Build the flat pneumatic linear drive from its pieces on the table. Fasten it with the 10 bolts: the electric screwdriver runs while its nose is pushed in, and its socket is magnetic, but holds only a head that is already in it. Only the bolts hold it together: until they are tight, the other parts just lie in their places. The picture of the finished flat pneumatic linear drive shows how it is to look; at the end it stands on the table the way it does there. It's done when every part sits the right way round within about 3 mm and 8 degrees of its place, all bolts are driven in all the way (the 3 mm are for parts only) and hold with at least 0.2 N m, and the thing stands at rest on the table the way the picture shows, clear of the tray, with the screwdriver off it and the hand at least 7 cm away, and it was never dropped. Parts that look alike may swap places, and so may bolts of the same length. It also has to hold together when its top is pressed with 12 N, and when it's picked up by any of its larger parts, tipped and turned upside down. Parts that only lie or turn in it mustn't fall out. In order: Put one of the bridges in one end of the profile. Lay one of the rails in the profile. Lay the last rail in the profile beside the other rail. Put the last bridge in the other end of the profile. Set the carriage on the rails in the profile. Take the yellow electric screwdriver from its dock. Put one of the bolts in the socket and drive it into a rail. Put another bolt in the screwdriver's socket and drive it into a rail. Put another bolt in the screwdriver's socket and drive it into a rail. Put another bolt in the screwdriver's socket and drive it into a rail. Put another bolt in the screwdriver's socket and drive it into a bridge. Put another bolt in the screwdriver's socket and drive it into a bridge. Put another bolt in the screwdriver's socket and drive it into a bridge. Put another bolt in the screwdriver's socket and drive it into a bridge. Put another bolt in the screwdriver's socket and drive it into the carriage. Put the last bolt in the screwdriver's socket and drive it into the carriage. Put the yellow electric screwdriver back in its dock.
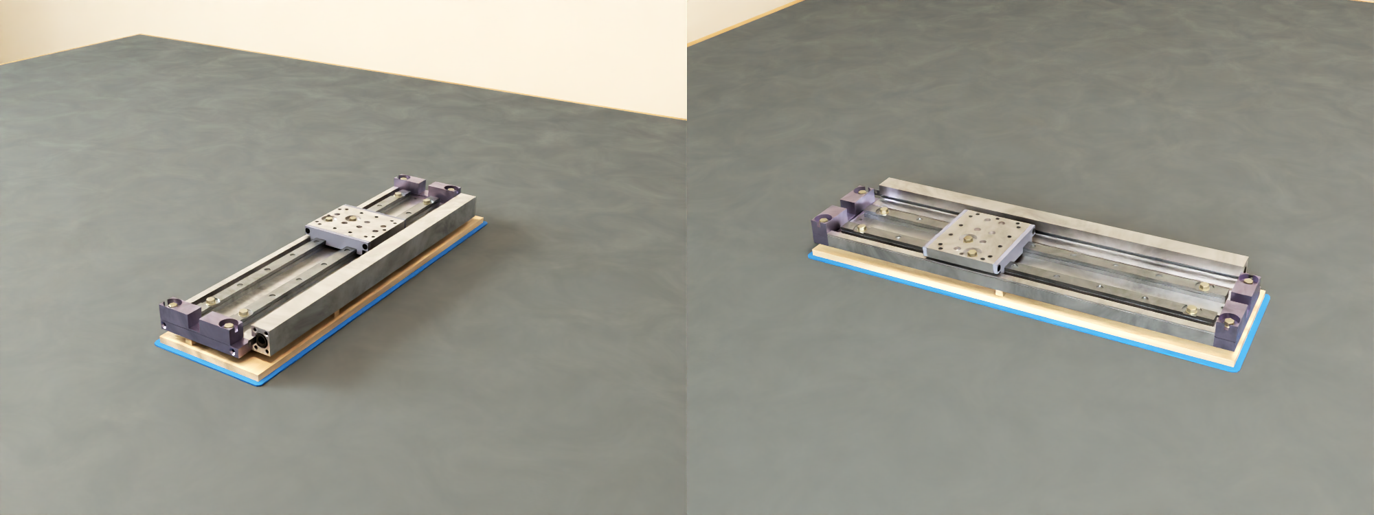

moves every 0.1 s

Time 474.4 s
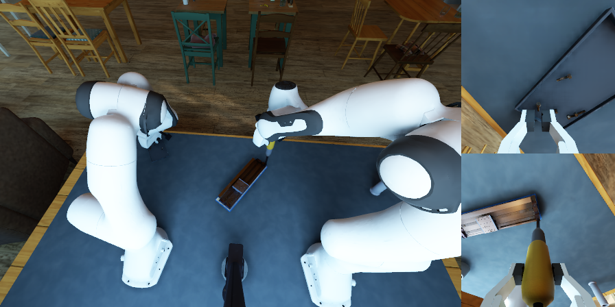C554 R546670390500600500579500561034e588562295 L395720431500600500460500408009e428589355

hold
R501504499
hold
R500504499
hold
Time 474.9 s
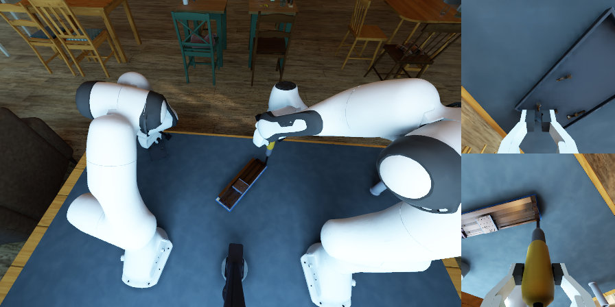C554 R546670390500600500579500561034e588562295 L395720431500600500460500408009e428589355

hold
hold
hold
hold
hold
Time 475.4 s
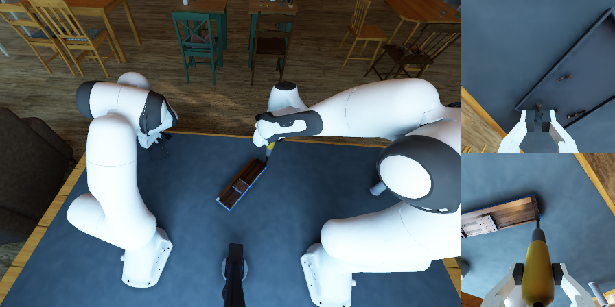C554 R546670390500600500579500561034e588562295 L395720431500600500460500408009e428589355

R501504500
hold
hold
R500504499
hold
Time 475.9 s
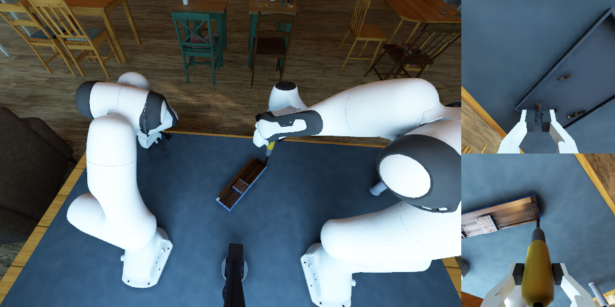C554 R546671390500600500579500561034e588562295 L395720431500600500460500408009e428589355

R500503499
R500503499
hold
hold
hold
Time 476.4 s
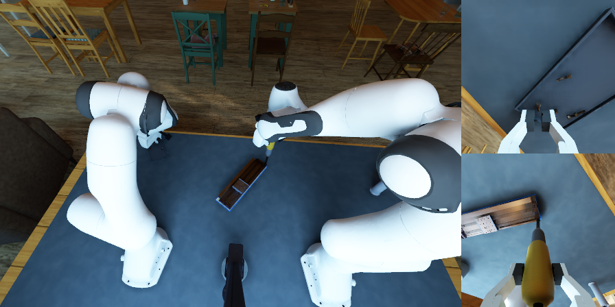C554 R546670390500600500579500561034e588562295 L395720431500600500460500408009e428589354

hold
hold
hold
hold
hold
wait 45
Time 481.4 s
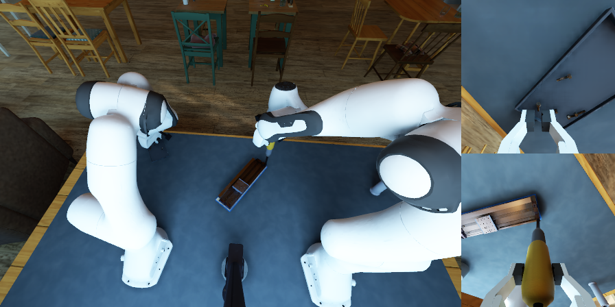C554 R546670390500600500579500561034e588562295 L395720431500600500460500408009e428589355

hold
hold
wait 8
R500501499 L500503500500498500500
R500497499 L499506500500496500500
R500492499 L499507500500497500500
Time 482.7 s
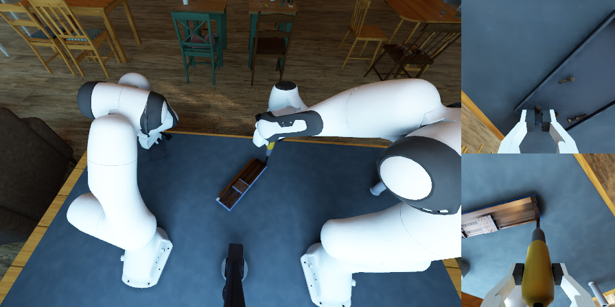C554 R546670390500600500579500561034e587562294 L395722431500600500463500407009e428589355

R500486499 L499504500
R498475500 L500503500
R495469501 L499502500
R482469502 L499503500
R467474502 L499502500
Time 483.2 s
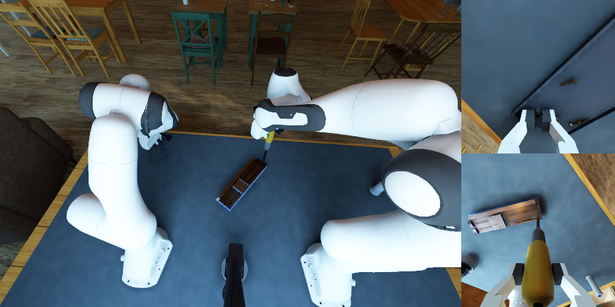C554 R541657390500600500579500561034e586561289 L395723431500600500463500407009e428591356

R457478503 L500503499
R453479504 L500502500500499500491
R453481505
R453482504500499501500 L500500500500500500500
R453483503
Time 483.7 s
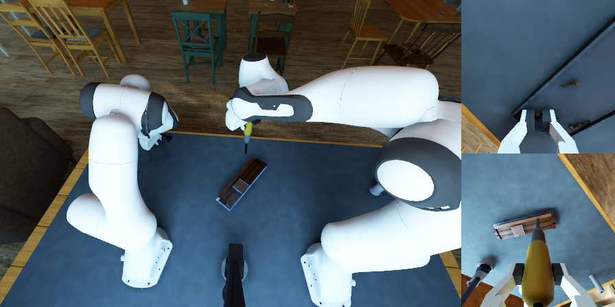C554 R516646392500600500579500561034e585563297 L395724431500600500464500407009e428591357

R452483502
R452483501e495510528
R454483501
R460487502
R466494501
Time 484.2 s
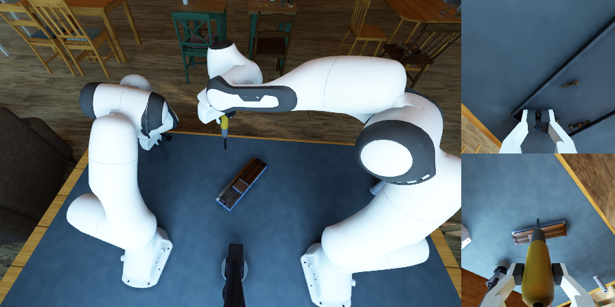C554 R492639393500600500579500561034e581568311 L395724431500600500464500407006e428591356

R474499501
R481500501
R489500501
hold
hold
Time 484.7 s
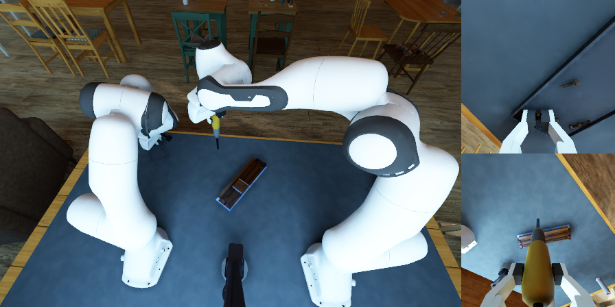C554 R485639393500600500579500561034e577572317 L395724431500600500464500407006e428591356

hold
hold
R500499500
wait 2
L501498499
L502493496
L503489491
L504492482
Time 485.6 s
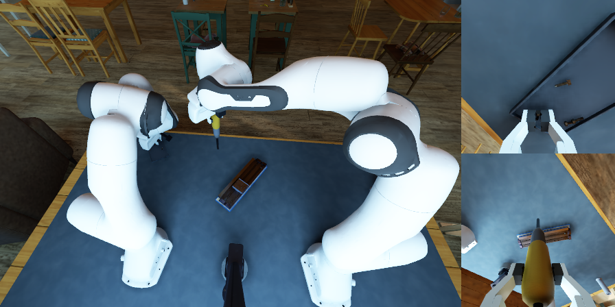C554 R485639393500600500579500561034e578572317 L396721429500600500464500407006e428588354

L504499479
L503506487
L502508496
L500506499
L499503501
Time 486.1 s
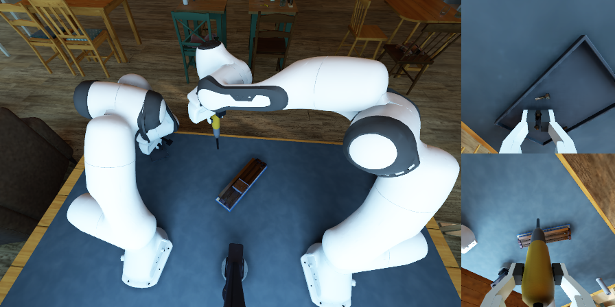C554 R485639393500600500579500561034e578572317 L397723423500600500464500407006e428587353

L499502501
L500502500
hold
L500501500500500500514
L500500500500500500504
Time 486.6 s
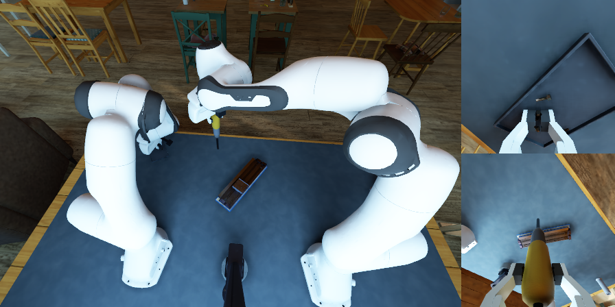C554 R485639393500600500579500561034e578572317 L397724424500600500464500407010e428588354

hold
hold
hold
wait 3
L499498500
L499493500
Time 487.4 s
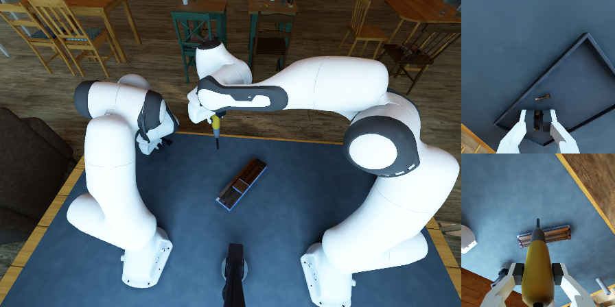C554 R485639393500600500579500561034e578572317 L397724423500600500464500407010e428587353

L497490500
L494491502
L492495502
hold
L499499500
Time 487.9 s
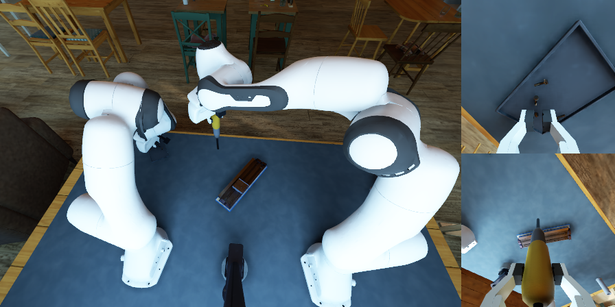C554 R485639393500600500579500561034e578572317 L394720424500600500464500407010e427586352

hold
hold
hold
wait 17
L500502501500500500503
L501505502500501500500
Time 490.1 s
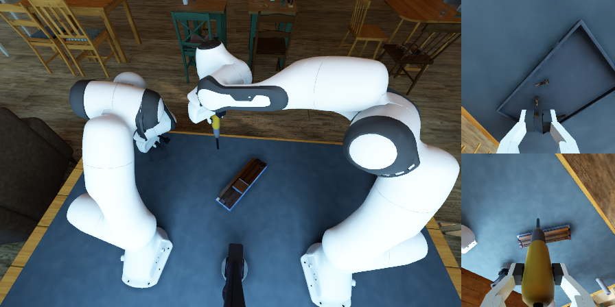C554 R485639393500600500579500561034e578572317 L394721424500600500464500407013e427586352

L502507502500502500500
L501505501500502500495
L500503500
L500502500
L501503500
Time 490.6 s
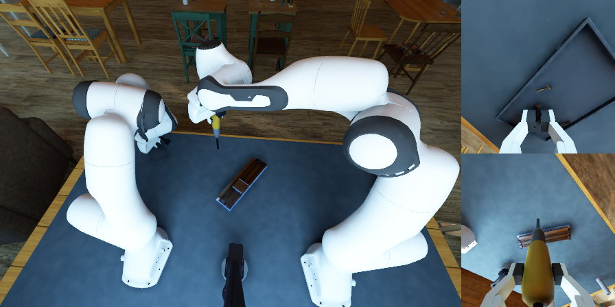C554 R485639393500600500579500561034e578572317 L395723425500600500462500408006e427587354

L500503500
hold
L500501500
L500501500500500500494
hold
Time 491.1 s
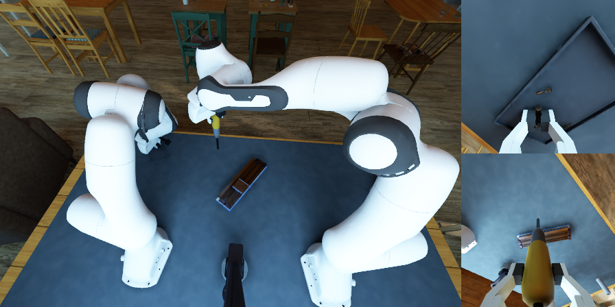C554 R485639393500600500579500561034e578572317 L395724425500600500462500408006e427588354

hold
hold
hold
hold
hold
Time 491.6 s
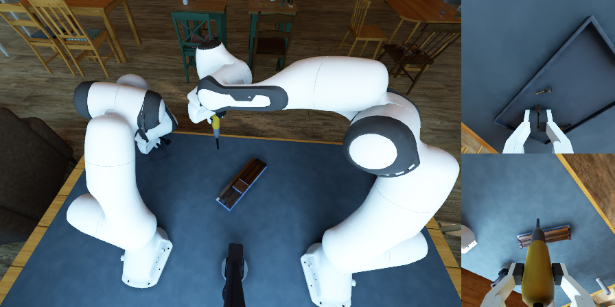C554 R485639393500600500579500561034e578572317 L395724425500600500462500408001e427588354

hold
hold
hold
hold
hold
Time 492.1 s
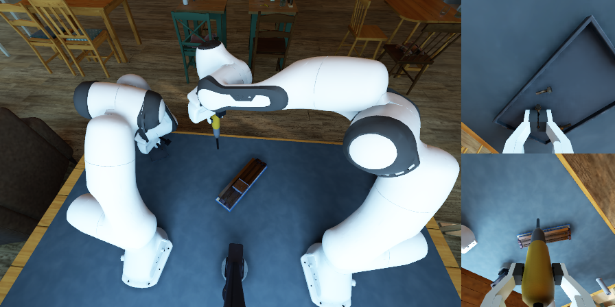C554 R485639393500600500579500561034e578572317 L395724425500600500462500408001e427588354

hold
L501494499
L502483498
L507474497500499497500
L515471493499498492500
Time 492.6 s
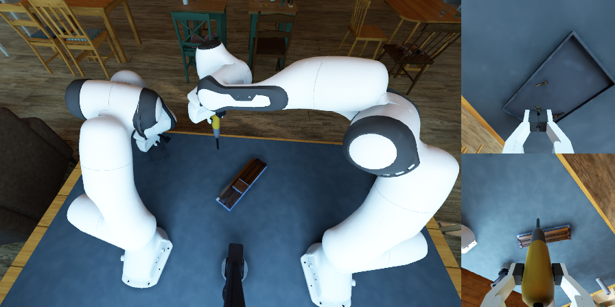C554 R485639393500600500579500561034e578572317 L397716423503600500463501407002e427584350

L528474489498497486500
L541482485497495479500
L548488481496495474500
L551489480495495473500
L552487481495495473500
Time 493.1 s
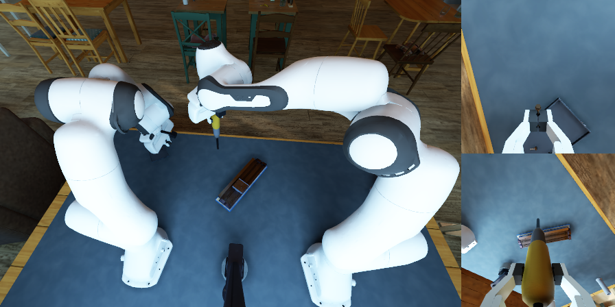C554 R485639393499600500579500561034e578572317 L417708416538593497472509404002e421575340

L552487481494495472500
L551488480494495472500
L551489479493496473500e500500500
L551488479493496473500
L552487478493497472500
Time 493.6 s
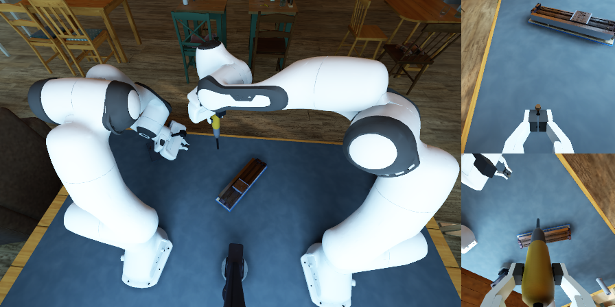C554 R485639393500600500579500561034e578572317 L448701404580560494486509401002e420573338

L552486479493497472500
L552487480492498473500
L548489482492498475500
L543492485493498477500
L537494489495499483500
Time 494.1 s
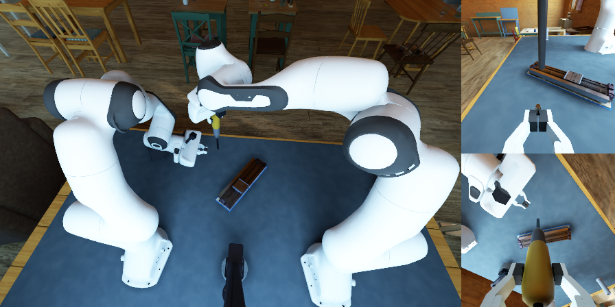C554 R485639393500600500579500561034e578572317 L474695395598519492492501400002e421577344

L532498492
L527499494
L522500496
L515501498
L507501499
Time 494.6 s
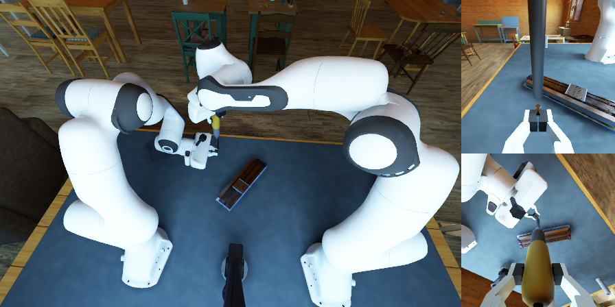C554 R485639393500600500579500561034e578572317 L485694393598515492491500400002e424579345

hold
hold
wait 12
L501498500
L501495500
L501494501
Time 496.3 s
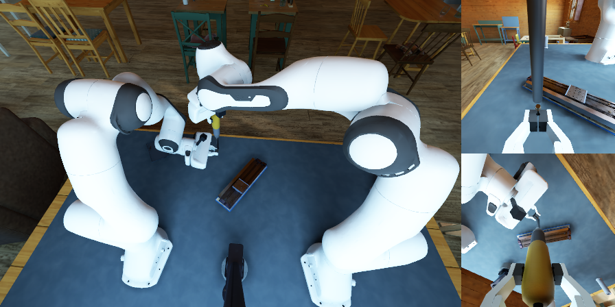C554 R485639393500600500579500561034e578572317 L486693392598515492492500400002e425578344

L501494501
L501495500
L500496499
L500498499
L500499500
hold
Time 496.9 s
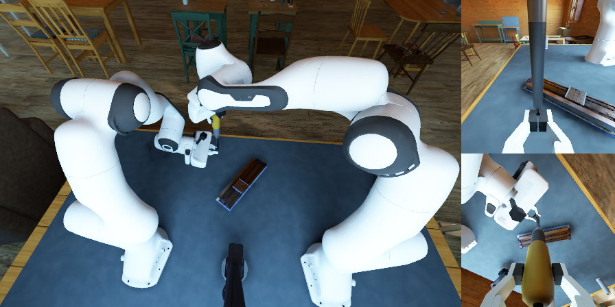C554 R485639393500600500579500561034e578572317 L486691393598515492492500400002e424577342

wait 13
L500499500
hold
L500499501
hold
hold
L499499500
L500499499
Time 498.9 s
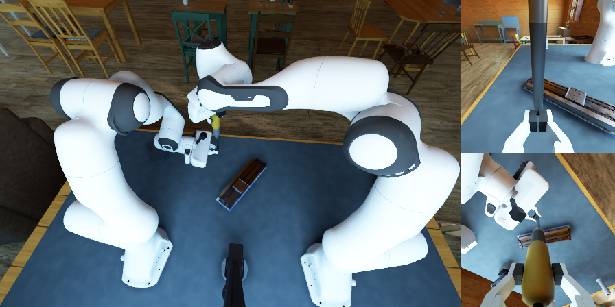C554 R485639393499600500579501561034e578572317 L486691393598516492492500400002e424577342

L501499499
hold
L501499500
L500498500
R500500500500502500500
R500501500500509500500
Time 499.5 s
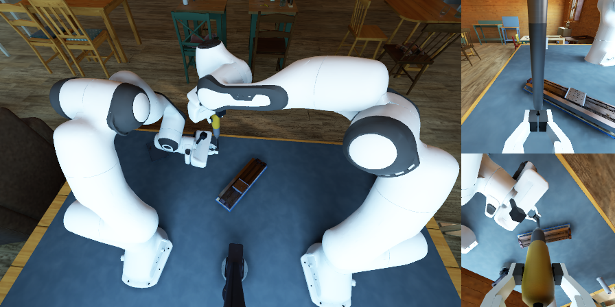C554 R485638393500600500581500559034e577572317 L486690392598516492492500400002e424576342

R500502500500516500500
R500501500500519500500
R500501500500519500500
R500501499500519500500
R500501499500519500500
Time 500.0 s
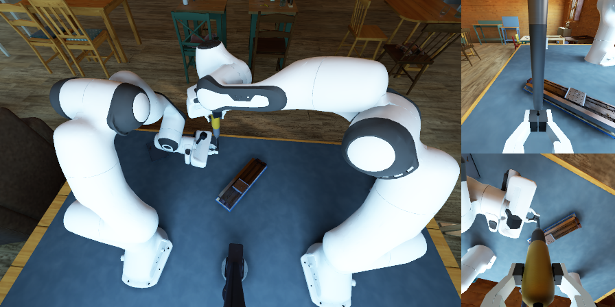C554 R485639393500600500596500527034e577571316 L486690392598516492492500400001e424576342

R500501500500519500500
R500502500500518500500
R500501500499518500500
R499500499499519500500
R499500499500519500500
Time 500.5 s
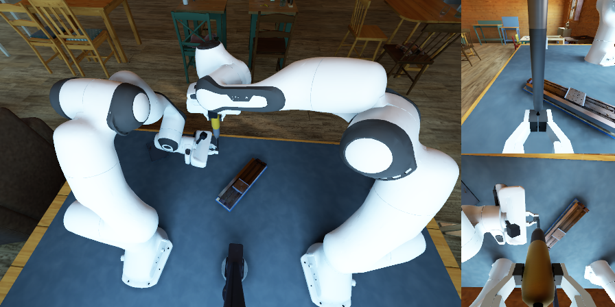C554 R485639393500600500600500491034e576571315 L486690392598516492491500400001e424576342

R500500499500518501500
R501500500499518501500
R499500500499518500500
R499500500500518500500
R500500500500516501500
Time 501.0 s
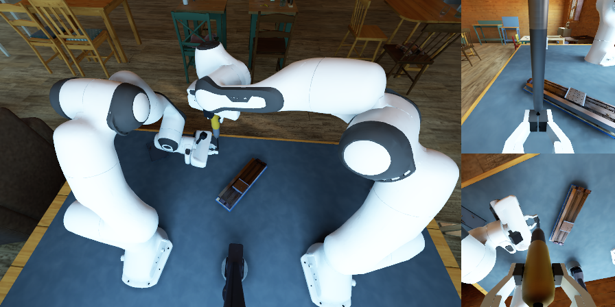C554 R485639393500600500591500458034e575571314 L486690392598516492492500400001e424576342

R501500500500506501500 L500499501
R500500500500497500500
hold
hold
hold
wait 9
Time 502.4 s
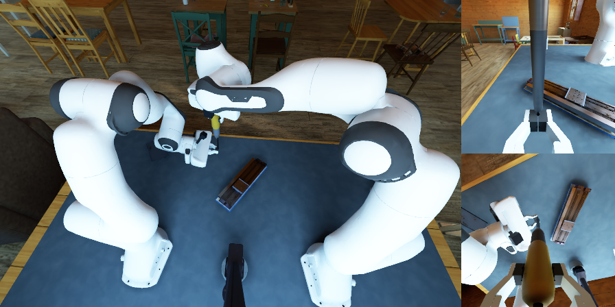C554 R485639393500600501591500458034e575571314 L486690393598516492492500400001e424576342

hold
L500499500500500499514
L500500500500500500508
hold
hold
hold
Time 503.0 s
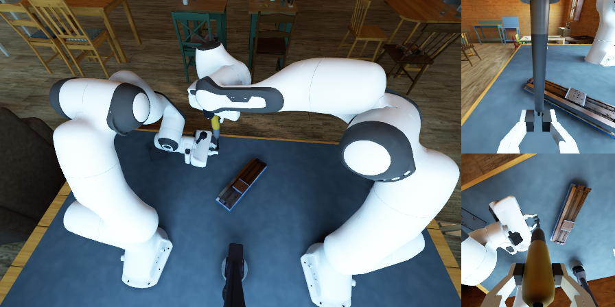C554 R486639393500600500591500458034e575571314 L486690393598516492492500400009e424576342

R500498500500500501500
R500498500
L500503500
L500508500
L500511500
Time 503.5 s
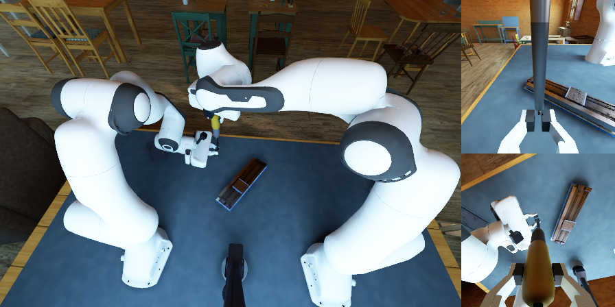C554 R485639393500600500591500457034e575571314 L486692393598516492492500400009e424577343

L500511500
L500508501
hold
hold
L499500499
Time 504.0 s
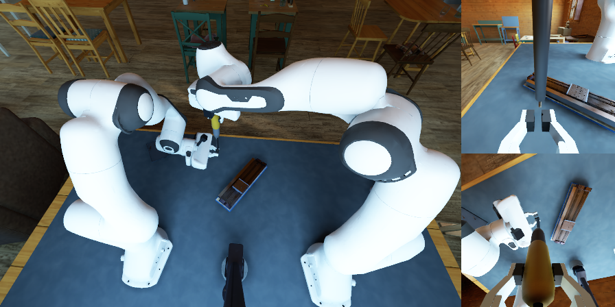C554 R485639393500600500591500458034e575571314 L486695393598515492492500400009e425579346

hold
L500500500
hold
hold
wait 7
R504499499
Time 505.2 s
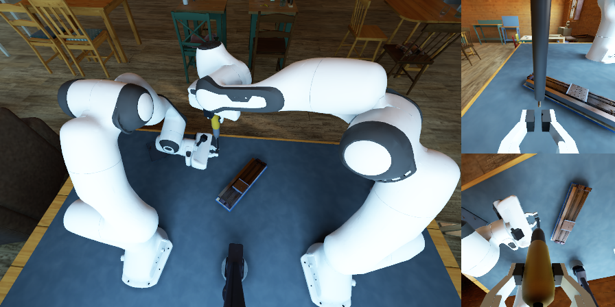C554 R486639393500600500591500458034e575571314 L486695393598516492492500400009e425579346

R514498498
R524500499
R533504502
R540510503
R544513505
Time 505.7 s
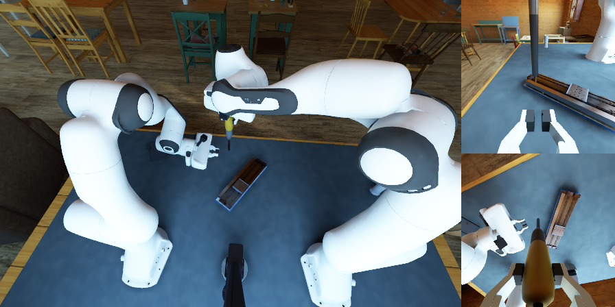C554 R502642393499600500591501458034e580566307 L486695393598515492492500400009e425579346

R546516505
R546517505
R545518506
R543518505
R541518505
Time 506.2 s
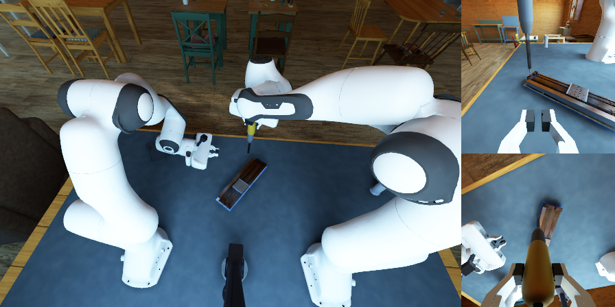C554 R526652397499600500591501458034e585563300 L486695393598515492492500400009e425579346

R536517504
R529518503
R518518502
R510517502
R504516501
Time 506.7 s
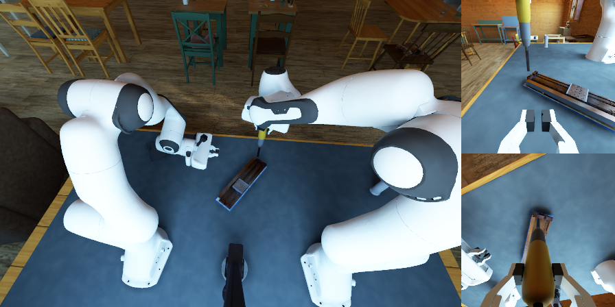C554 R537662398500600500591501457034e587563300 L486695393598516492492500400009e425579346

R502512500
hold
R500500500
hold
hold
hold
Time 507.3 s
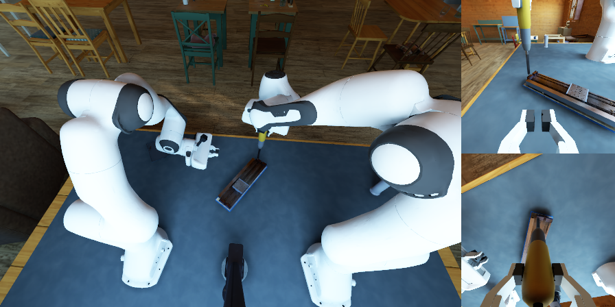C554 R537665398500600500591500457034e587563302 L486695393598516492492500400009e425579346

hold
hold
hold
hold
hold
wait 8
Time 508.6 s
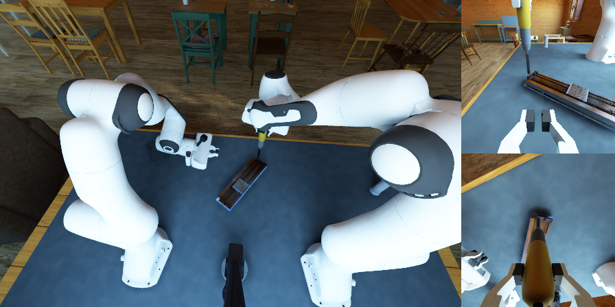C554 R537665398500600500591500457034e587563302 L486695393598516492492500400009e425579346

hold
hold
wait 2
R500500500
R500502500
R500503500
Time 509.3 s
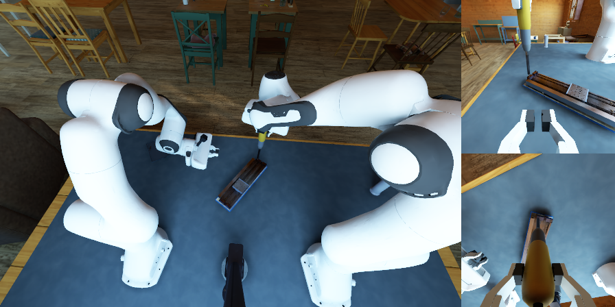C554 R537666398500600500590501457034e587564302 L486695393598516492492500400009e425579346

R500503500
R500502500
R501501500
R501501500
hold
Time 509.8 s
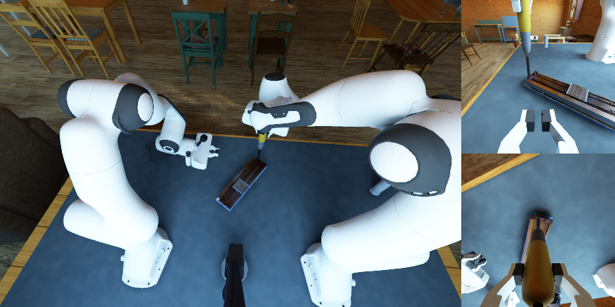C554 R537667398499600500591501457034e587564303 L486695393598516492492500400009e425579346

R500501500
hold
R499500500
hold
hold
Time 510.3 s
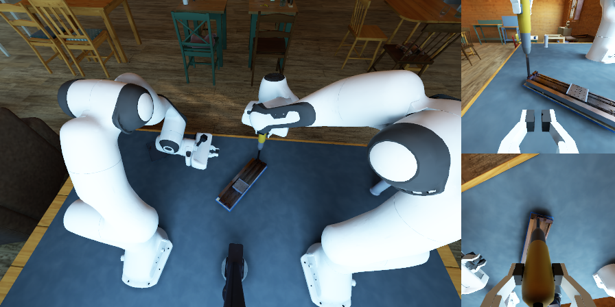C554 R537667398500600500591500457034e587564303 L486695393598516492492500400009e425579346

R500499500
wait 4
L497500500
R500501500 L487498501
R500503500 L475497503501500501503
R500503500 L464499508507501505503
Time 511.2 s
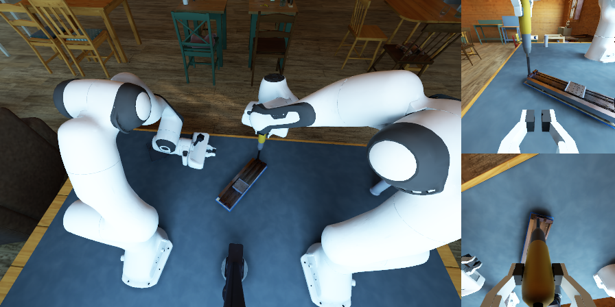C554 R537668398500600500590500457034e587564303 L480694393598516492492501400011e423578345

R500502500 L457503512513503511497
R500502500 L453507517518505517500
R500503500 L452510521522507520500
R501504499 L452510523523510521500
R501504499 L451510523522511522500
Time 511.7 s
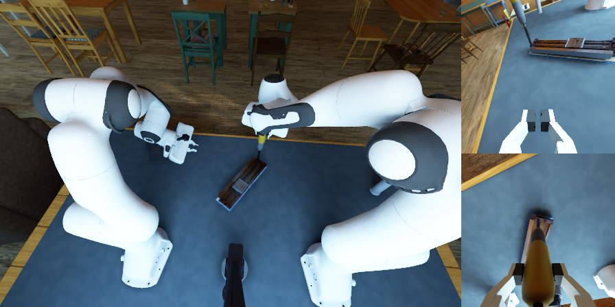C554 R537669398500600500591500458034e587564304 L456698402588546493477529407006e419575340

R500504499 L451511522521513523500
R500504500 L451512521520514523500
L452512520519516523500
L452512520517517523500
R500504499 L452512520515518523500
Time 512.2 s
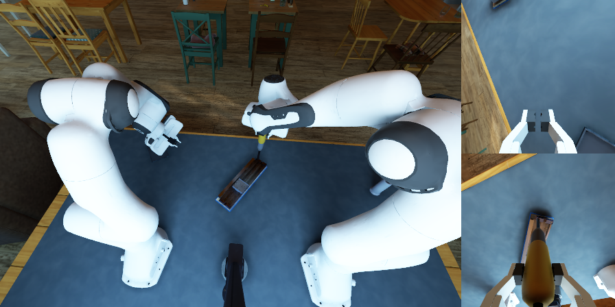C554 R537669398500600500591500458034e587564304 L429704413560580495439542432006e418574340

L452512521514519523500e507506508
L451511521513520524500
R500504500 L450510521511521524500
L449510523509522524500
R500504499 L452512524507521523500
